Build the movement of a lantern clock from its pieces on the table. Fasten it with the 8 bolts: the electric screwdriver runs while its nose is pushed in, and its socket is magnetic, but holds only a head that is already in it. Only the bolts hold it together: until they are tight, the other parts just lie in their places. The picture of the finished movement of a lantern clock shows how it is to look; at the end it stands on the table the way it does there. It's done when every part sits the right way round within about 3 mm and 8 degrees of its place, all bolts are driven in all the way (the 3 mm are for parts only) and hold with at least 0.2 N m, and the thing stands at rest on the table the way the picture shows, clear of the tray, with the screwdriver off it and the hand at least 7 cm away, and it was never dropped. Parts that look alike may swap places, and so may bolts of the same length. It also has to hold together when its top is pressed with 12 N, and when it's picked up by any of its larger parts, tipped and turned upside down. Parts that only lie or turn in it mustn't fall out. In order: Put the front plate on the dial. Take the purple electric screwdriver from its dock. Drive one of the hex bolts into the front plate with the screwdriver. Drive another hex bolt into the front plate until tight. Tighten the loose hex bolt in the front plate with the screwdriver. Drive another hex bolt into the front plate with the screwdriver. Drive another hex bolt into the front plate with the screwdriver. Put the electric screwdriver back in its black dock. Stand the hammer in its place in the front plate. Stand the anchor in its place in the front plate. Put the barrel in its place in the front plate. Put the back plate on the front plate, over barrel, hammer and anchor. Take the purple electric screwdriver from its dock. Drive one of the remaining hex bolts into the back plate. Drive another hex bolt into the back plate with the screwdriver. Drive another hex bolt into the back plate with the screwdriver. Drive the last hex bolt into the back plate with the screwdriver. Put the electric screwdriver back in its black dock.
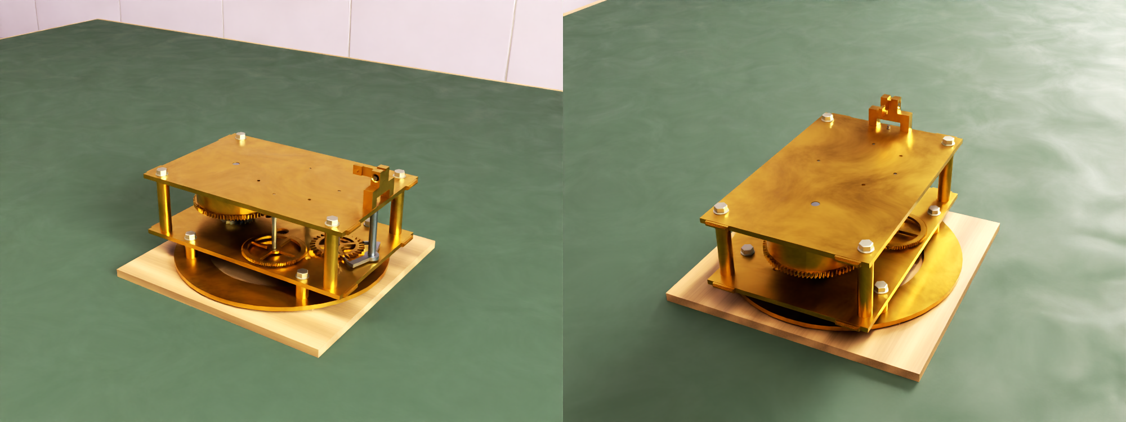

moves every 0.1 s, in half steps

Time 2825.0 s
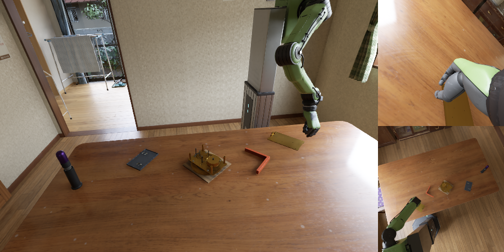C530 R658659485490595528519530406008t515530624i515563625m507543575r490540566e610550482

R527502485506464492500
R525500485504464493500
R523500484504464493500
R525500483504464493500
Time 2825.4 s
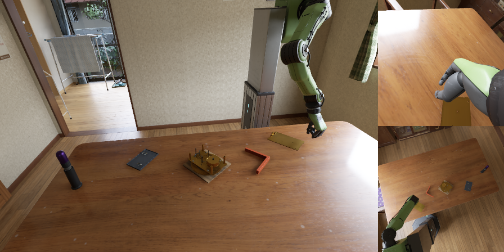C530 R663659482488595529544531416008t515530624i515563625m507543575r490540566e613547477

R523502484504464493500
R521502484504466493500
R518502483504466493500
R517500485502464493500
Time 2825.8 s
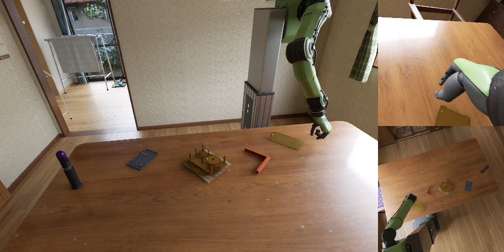C530 R667659478486595527566530431008t515530624i515563625m507543575r490540566e617545472

R514500484502464493500
R512502482502464491500
R510502481500464492500
R506502482500464492500
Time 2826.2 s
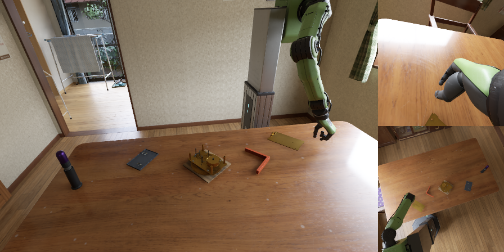C530 R668659474485596524584526451008t515530624i515563625m507543575r490540566e620543470

R503502481500464492500
R501500479498464492500
R500500477496464493500
R498500476496466491500
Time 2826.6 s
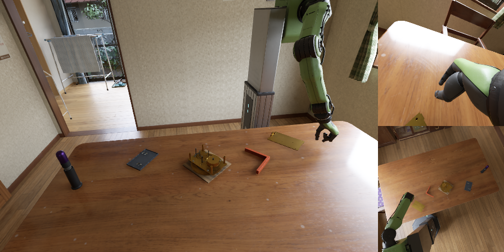C530 R668659469485597518595519474008t515530624i515563625m507543575r490540566e622542468

R496500476498466490500
R492500477496466491500
R488500478493466489500
R488496478493466487500
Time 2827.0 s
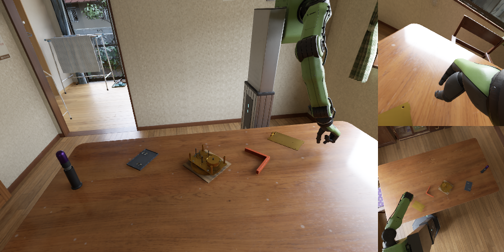C530 R667659464489599511599511498008t515530624i515563625m507543575r490540566e624542467

R486494479493466487500
R484492477491466488500
R485494481491472490500
R491496490
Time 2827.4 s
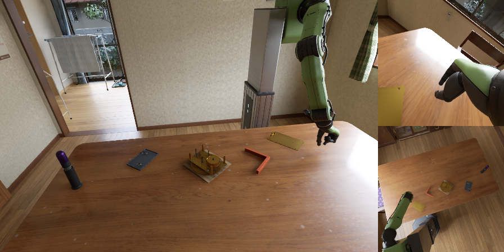C530 R664658459495600504598504520008t515530624i515563625m507543575r490540566e624542466

hold
R500498500500500500500
hold
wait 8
R496498499498496499500
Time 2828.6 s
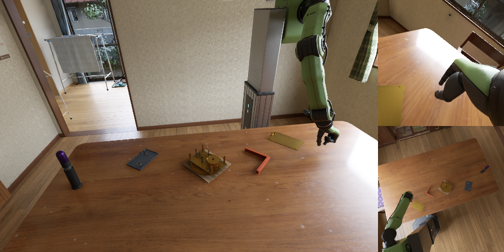C530 R664658459495600504598504520008t515530624i515563625m507543575r490540566e624542466

R489494490494482493500
R481490482491472490500
R476486479489466488500
R472484480489468490500
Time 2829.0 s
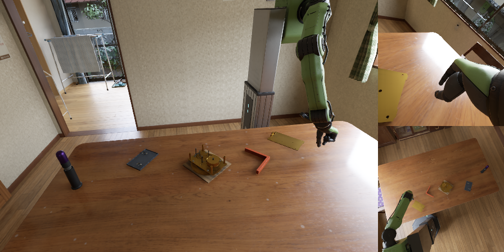C530 R660656455502600497592499540008t515530624i515563625m507543575r490540566e624542466

R474482480491470490500
R478482485492474492500
R481484488492478494500
R485488491495484495500
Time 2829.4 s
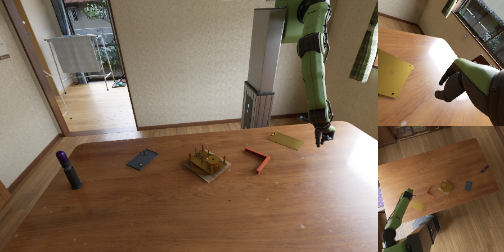C530 R656653451509599492583497556008t515530624i515563625m507543575r490540566e624540465

R490492494497490497500
R493496498498494499500
R498498499
hold
hold
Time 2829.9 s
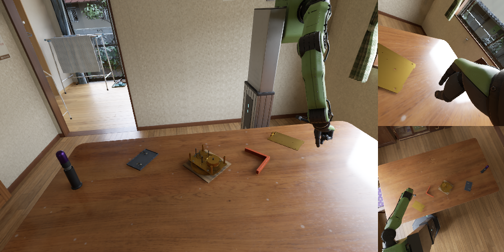C530 R655652450510599491581497559008t515530624i515563625m507543575r490540566e624539465

hold
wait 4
B500500498
R494500500 B500500490
R479502497502504500500 B500500478
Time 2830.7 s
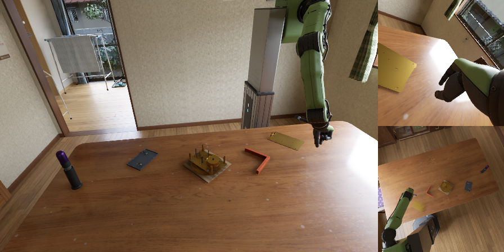C530 R652652450510599491582497557008t515530624i515563625m507543575r490540566e623539465

R462504495502508500500 B500500464
R451506496502510501500 B500500452
R448506499502510501500 B500500441
R451506502502510500500 B500500433
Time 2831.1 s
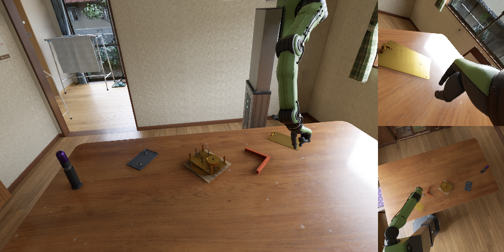C530 R623653451507599491593496538008t515530624i515563625m507543575r490540566e606541472

R458504505500508500500 B500500427
R467504507500506500500 B500500423
R477502506500504500500 B500500422
R486502503 B500500422
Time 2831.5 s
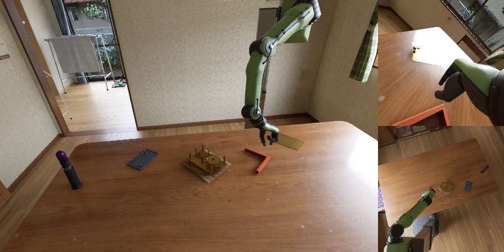C530 R590654460505599490599496512008t515530624i515563625m507543575r490540566e582543486

R496500501 B500500424
R506500499 B500500431
R515498494500498500500 B500500439
R524498488500494500500 B500500448
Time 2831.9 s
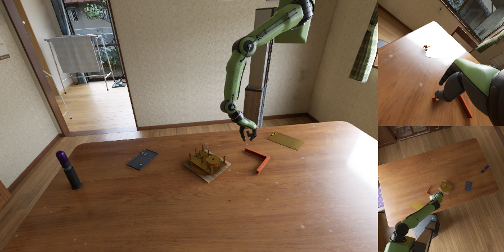C530 R569654472503599489600496494008t515530624i515563625m507543575r490540566e565543500

R530496482500492502500 B500500459
R538496478500492500500 B500500472
R543494474498490500500 B500500486
R544494472498490500500 B497500497
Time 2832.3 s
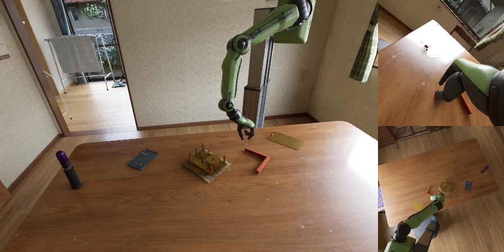C530 R570653472503599488600496493008t515530624i515563625m507543575r490540566e559541503

R543494474498490500500 B488500503
R533494483500492500500 B476500506
R517496494500494500500 B465500507
R506498499 B454500509
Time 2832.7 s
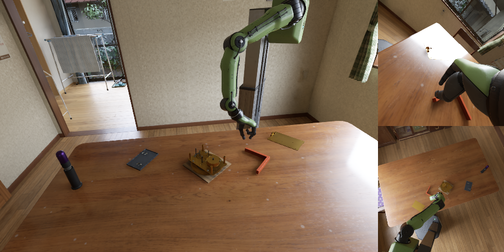C530 R569652474503599487600497499008t515530624i515563625m507543575r490540566e554538502

R504498499 B446499511
R507498496500498498500 B439499513
R507500496 B435499512
R504500499500498500500 B432499512
